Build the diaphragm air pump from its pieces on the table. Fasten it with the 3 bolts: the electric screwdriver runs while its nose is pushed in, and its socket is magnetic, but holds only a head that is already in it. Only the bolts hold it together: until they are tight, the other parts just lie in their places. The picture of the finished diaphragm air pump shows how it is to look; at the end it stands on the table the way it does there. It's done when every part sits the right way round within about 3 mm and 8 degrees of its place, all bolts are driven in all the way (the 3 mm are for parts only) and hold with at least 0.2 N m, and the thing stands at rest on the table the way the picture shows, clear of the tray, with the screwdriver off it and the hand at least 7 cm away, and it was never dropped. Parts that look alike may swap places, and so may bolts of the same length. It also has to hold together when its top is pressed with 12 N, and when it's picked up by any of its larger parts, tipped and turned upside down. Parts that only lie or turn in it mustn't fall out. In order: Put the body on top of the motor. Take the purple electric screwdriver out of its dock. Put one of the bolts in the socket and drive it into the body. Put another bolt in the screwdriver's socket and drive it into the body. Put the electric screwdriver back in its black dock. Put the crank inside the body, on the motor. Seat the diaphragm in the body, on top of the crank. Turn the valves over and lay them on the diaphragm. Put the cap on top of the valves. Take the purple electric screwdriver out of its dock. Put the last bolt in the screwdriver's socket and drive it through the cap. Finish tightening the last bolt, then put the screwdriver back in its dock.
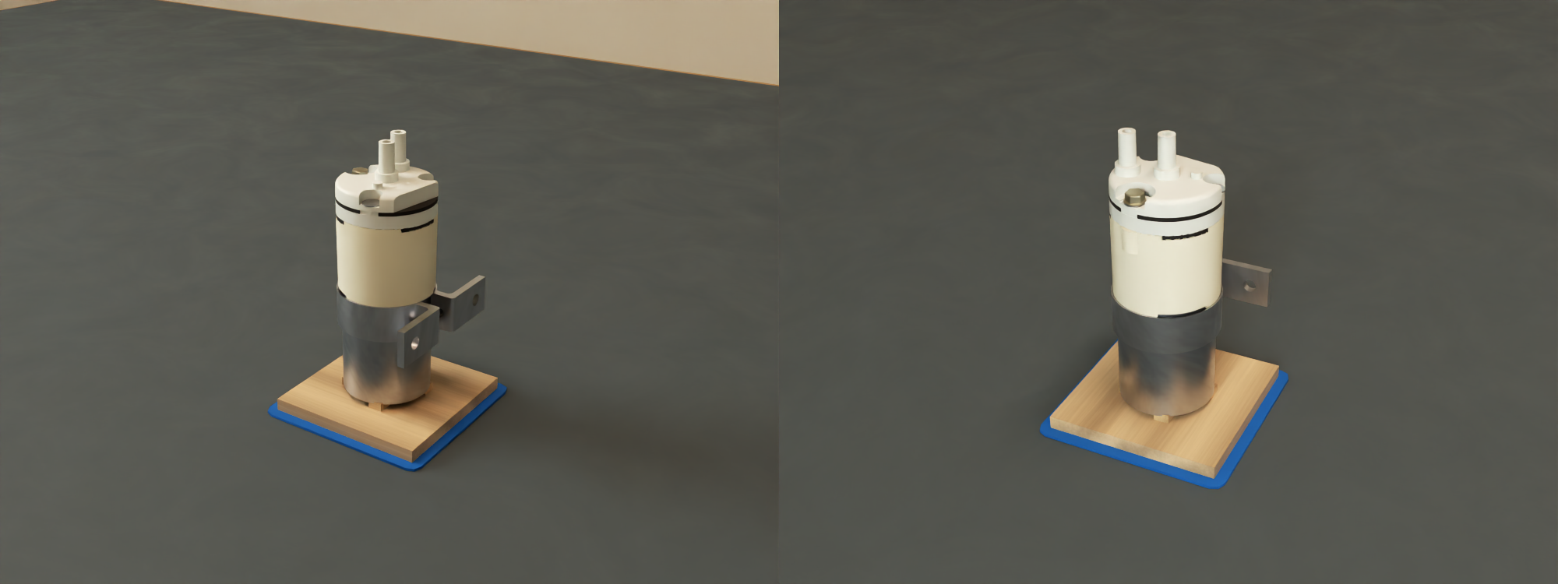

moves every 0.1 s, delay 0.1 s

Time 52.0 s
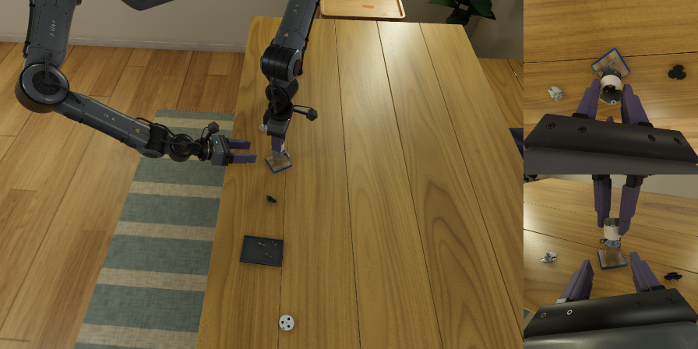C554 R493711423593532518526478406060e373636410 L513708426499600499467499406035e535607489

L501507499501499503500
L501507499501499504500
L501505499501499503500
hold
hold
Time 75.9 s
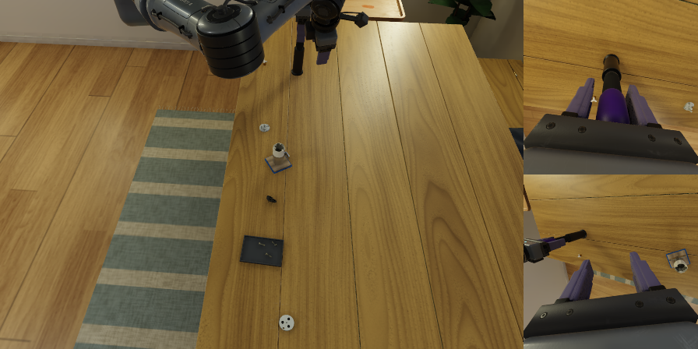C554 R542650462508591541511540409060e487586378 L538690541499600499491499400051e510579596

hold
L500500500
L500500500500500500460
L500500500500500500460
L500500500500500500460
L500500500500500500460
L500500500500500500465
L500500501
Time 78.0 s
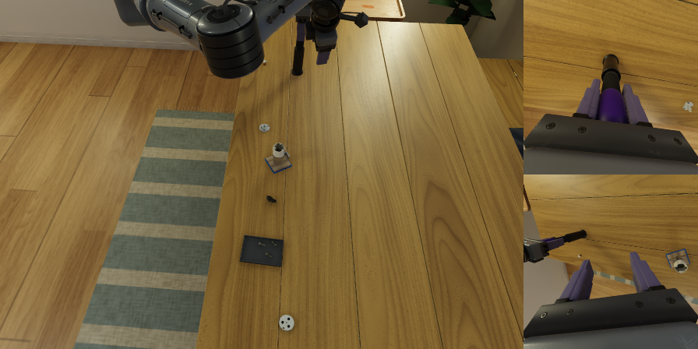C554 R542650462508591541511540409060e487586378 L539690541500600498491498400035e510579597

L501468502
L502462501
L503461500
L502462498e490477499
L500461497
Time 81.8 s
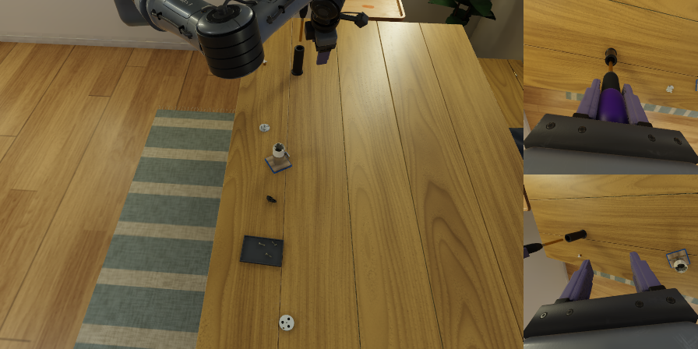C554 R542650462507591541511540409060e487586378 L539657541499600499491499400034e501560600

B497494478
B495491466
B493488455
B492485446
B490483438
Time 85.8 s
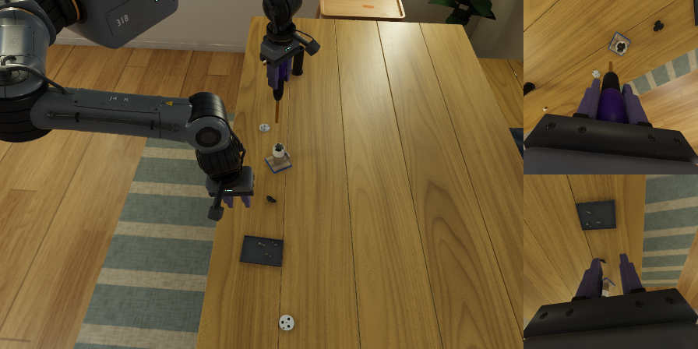C554 R487682357511599510401510512030e406592351 L512657437499600500428499431034e522560506

R525530480497530508500
R526531480496530507500
R521526484496526506500
R514519489497519504500
R508511493498510502500
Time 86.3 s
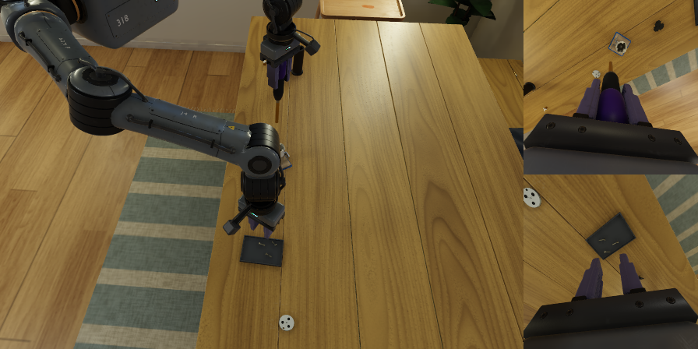C554 R499697347500600502421499561030e430604364 L512657437499600500428499431034e522560506

hold
R500500499499501500500
hold
hold
hold
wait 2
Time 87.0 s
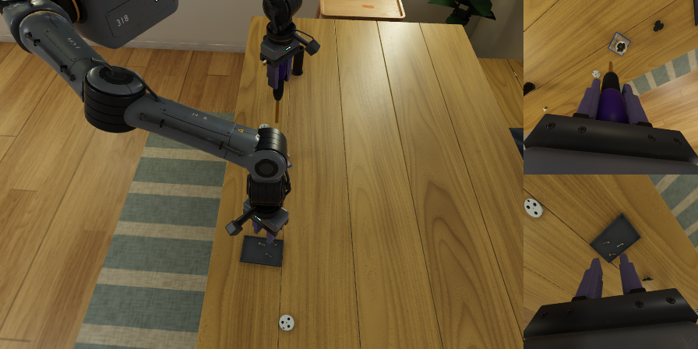C554 R500699346499600500425500566030e435606368 L512657437499600500428499431034e522560507

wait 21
R500501500500501500480
R501504501500505500500
R501507502500510500500
R501509502500514500500
R501510502500517500500
R501511502500518500500
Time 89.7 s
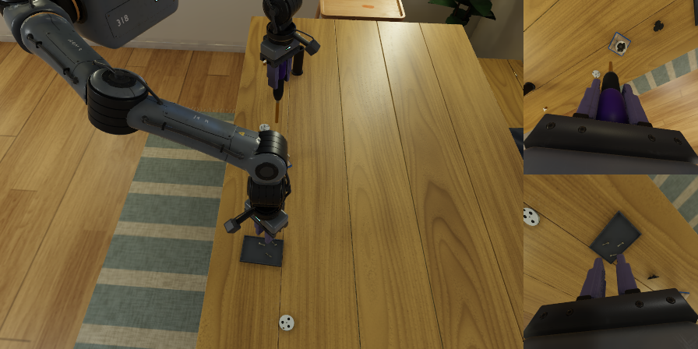C554 R501702346499600500435499576014e435609369 L512657437499600500428499431034e522560507

R502511501500518499500
R500511502500518499500
R499511502500518500500
R500512503500518500500
R501512504500518500500
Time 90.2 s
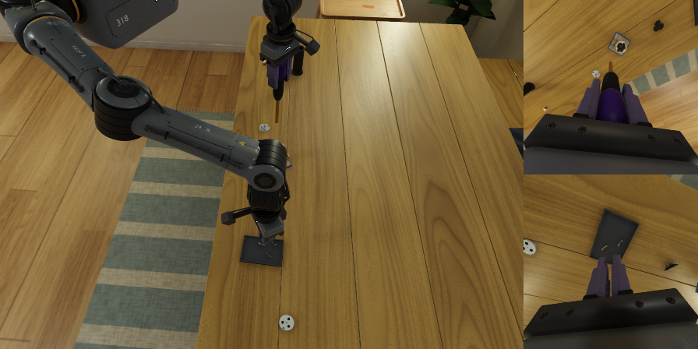C554 R501708347500600500464500593010e436614370 L512657437499600500428499431034e522560507

R500512503500519500500
R500511503500518500500
R500511502500518500500
R500512502500518500500
R500511502500518500500
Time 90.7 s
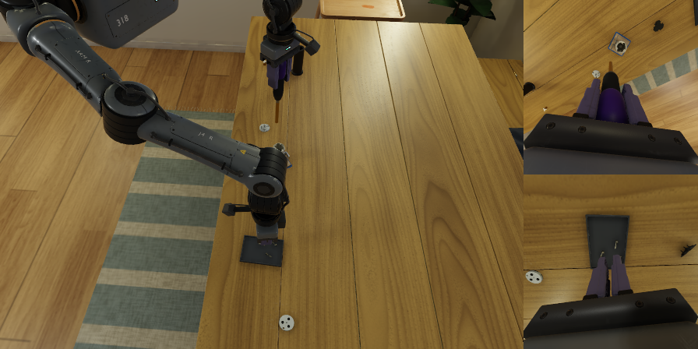C554 R501714349500600500499500600010e437619372 L512657437499600500428499431034e522560507

R501510503500518500500
R502509502499518500500
R501509502499517500500
R500508502500513500500
R501505502500508499500
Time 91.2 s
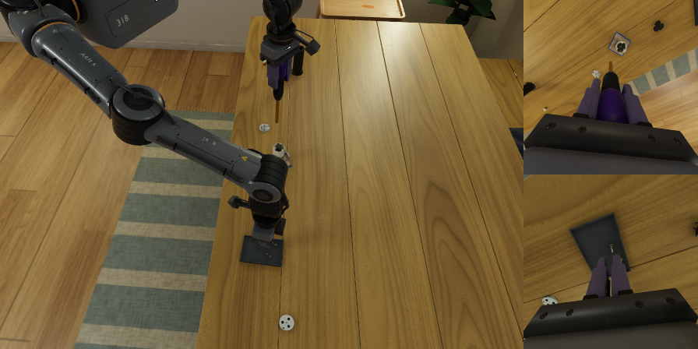C554 R501720351499600500533500594010e438624376 L512657437499600500428499431034e522560507

R501502501500504500500
R500500499500501500500
hold
R499500499
hold
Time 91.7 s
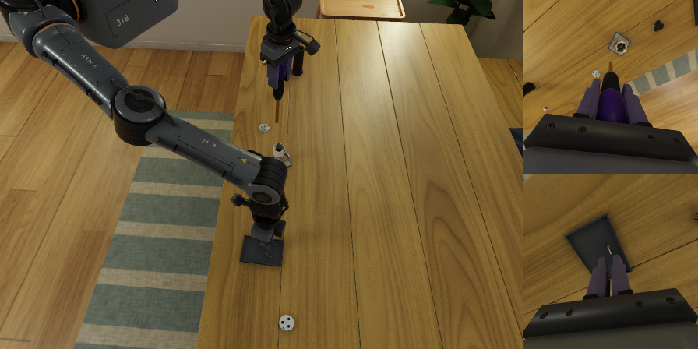C554 R501721351500600500541500591010e438625376 L512657437499600500428499431034e522560507

hold
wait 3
R500502500500499500500
R500504500500498500500
R500507501500497500500
R500510501500496500500
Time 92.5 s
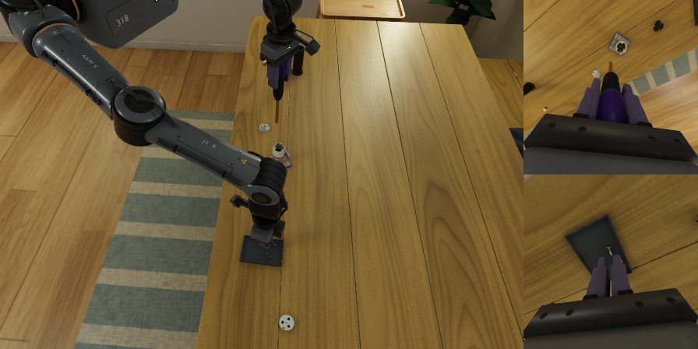C554 R501722351500600500539500592010e438626377 L512657437499600500428499431034e522560507

R500511501500496500500
R500510501500496500500
R500508500
R500506500500499500500
R501504500
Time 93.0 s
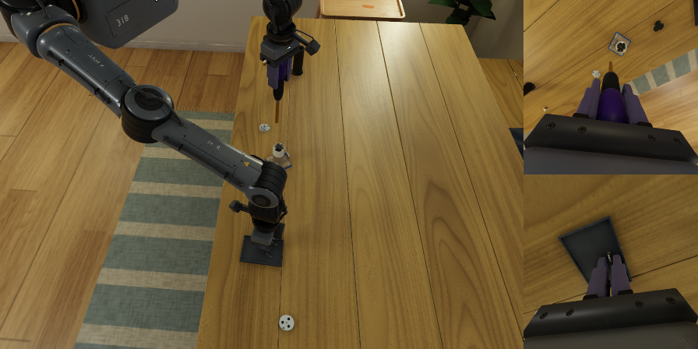C554 R501728352500600500533500594010e441628381 L512657437499600500428499431034e522560507

hold
R500501500
hold
hold
hold
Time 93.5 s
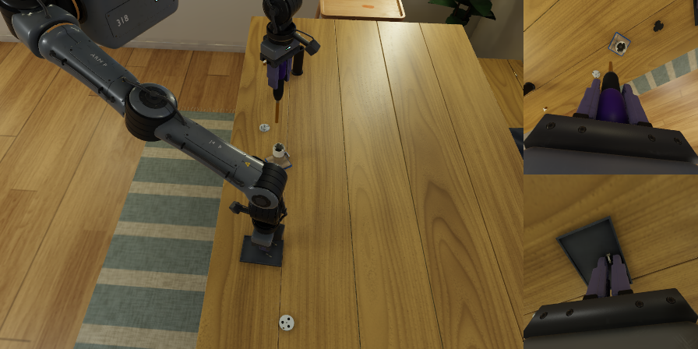C554 R501729352500600500533500595010e442629383 L512657437499600500428499431034e522560507

hold
hold
R500502500
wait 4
R500502500500500500497
R500502500500500500506
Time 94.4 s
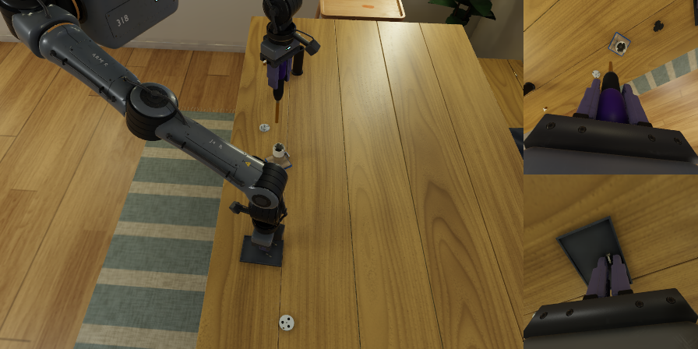C554 R501729352500600500533500595010e442629383 L512657437499600500428499431034e522560507

hold
hold
R500502500500500500497
hold
hold
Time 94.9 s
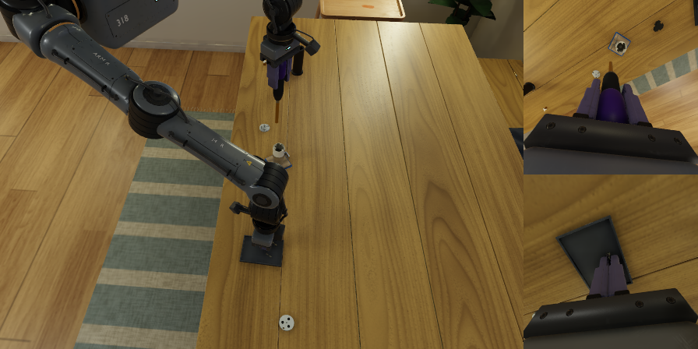C554 R501729352500600500532500595004e443629385 L512657437499600500428499431034e522560507

R500502501500500500506
R499502501500500500506
hold
hold
hold
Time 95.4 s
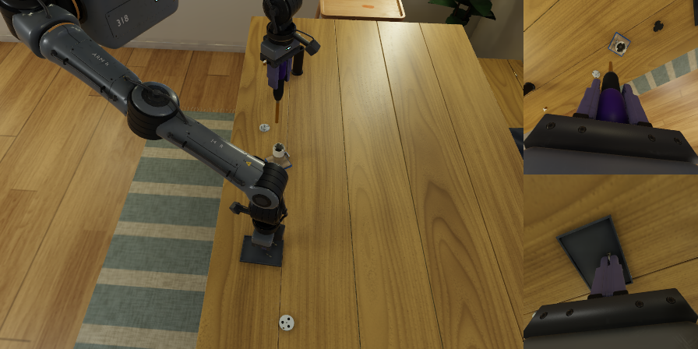C554 R501729352500600500532500595002e443629384 L512657437499600500428499431034e522560507

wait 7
R499497501
R499486500e488496481
R500476498
R500474499
R499481501
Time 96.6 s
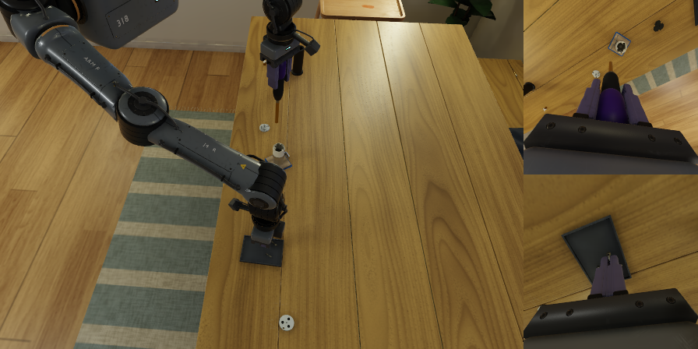C554 R501723351500600500533500595002e438627377 L512657437499600500428499431034e522560507

R499491500
hold
hold
hold
hold
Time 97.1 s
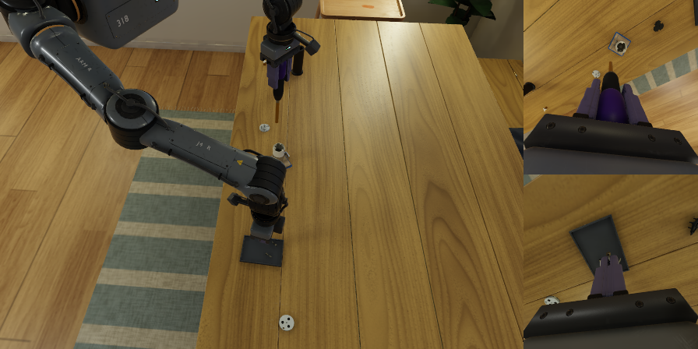C554 R500718352500600500532500595002e436625374 L512657437499600500428499431034e522560507

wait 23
R500498501500499500500
R501491502500498500500 L500498499
R502486505500494498500 L500497498
R502487511501486494500 L500496497499500500500
R500491517501478492500 L500496497
R501493521500473490500 L500496497
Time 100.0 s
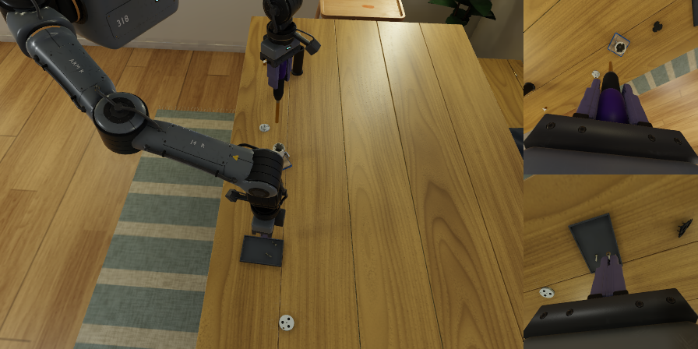C554 R501713354504600501521498598002e431624368 L512656437499600499428499431034e522560507

R502494522499471489500 L500496497499500500500
R501495521498471488500 L500496497
R502495521497471488500 L501496497
R502496521496471488500 L501496496499500501500
R503496522495471488500e480498489 L500496496
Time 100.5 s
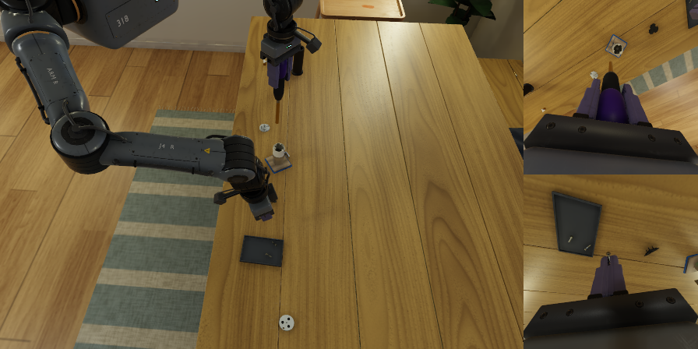C554 R502710366523597505467503594002e415625358 L512654435499600498428498431034e521559506

R502495522493472487500 L500496496
R503493521492473487500 L501496496
R503494520491473487500 L501495497499500500500
R503494520490473486500 L501496497
R501494521489474486500 L501496497499500500500
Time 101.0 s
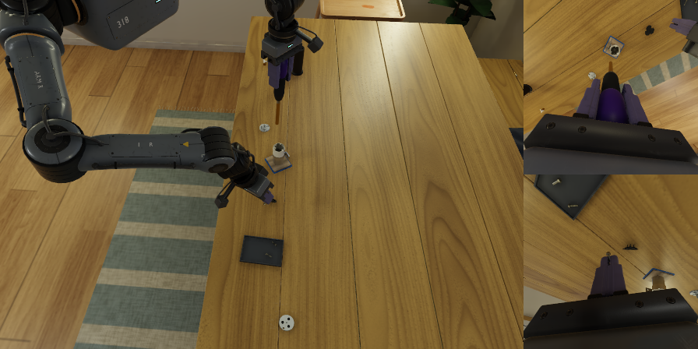C554 R504707377542590509427528562002e405625354 L512652433498600497428496431034e521559506

R500493522488475486500 L501496496
R501494521487476486500e487498496 L501495496
R501494521486476486500 L500495496499500500500
R501494521484476485500 L500495496
R500495522483477485500 L500496497499500501500
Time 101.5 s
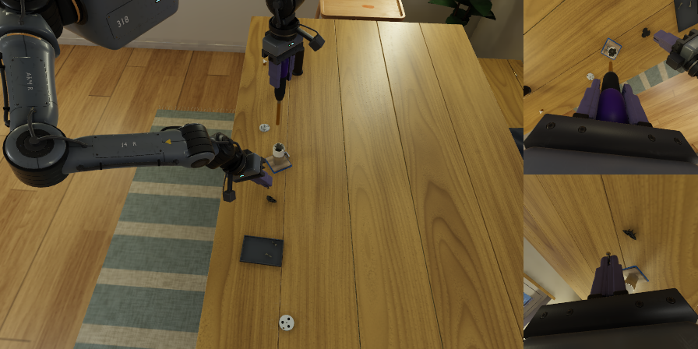C554 R505703389560579513420558513002e398624351 L512650431498600495428495431034e520559506

R501495522483479485500 L501497497
R502494521482479484500 L502497497
R501494521481480484500e496503500 L500497497499500500500
R501493520480481484500 L500496496
R501493521479482484500 L500496496
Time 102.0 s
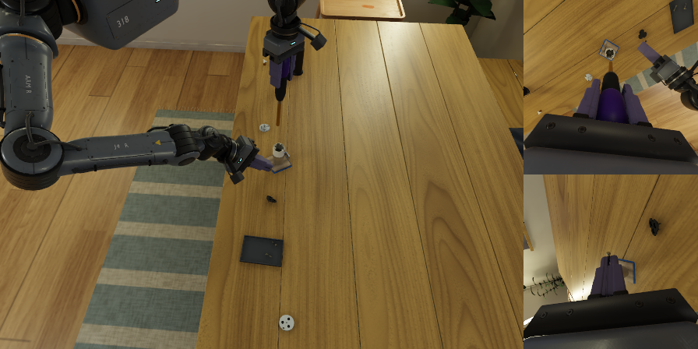C554 R505700401575565515445573460002e394626351 L513649429497600494428493431034e520559505

R500493522479483484500 L500496496499500500500
R500494522478484484500 L500496497
R501493521477485483500 L501496497
R501493520477486483500e508509505 L501496497499500501500
R501493520476487483500 L500497497
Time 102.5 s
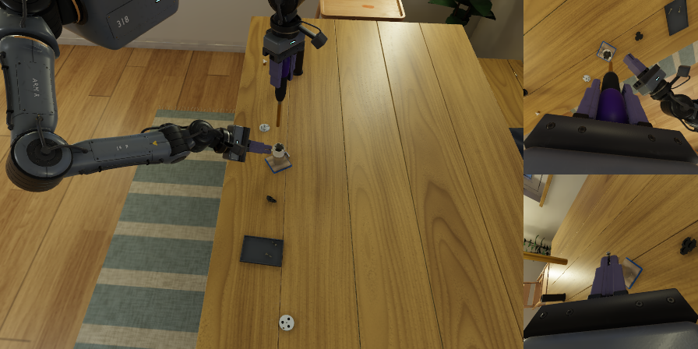C554 R506696413586547518485558420002e395631353 L513647427497600493428493431034e520558505

R501493520475488483500 L501496496
R499494521475489483500 L501495496499500500500
R499493521475491483500 L501495497
R499493521477493484500 L500496498
R499495517481495488500e512510510 L500497498
